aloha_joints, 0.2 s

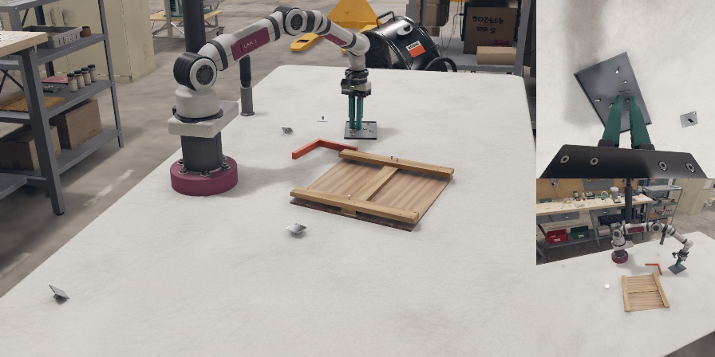R joints -57 69 50 -20 72 -36, 301 461 777, 0 1 -100, -95 30 0, 11. Camera 624 -1317 1419, -30 86 -41, 95 31 -4
[-0.992, 1.207, 0.868, -0.348, 1.253, -0.626, 0.14]

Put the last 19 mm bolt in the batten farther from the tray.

[-0.989, 1.197, 0.873, -0.350, 1.258, -0.630, 0.11]
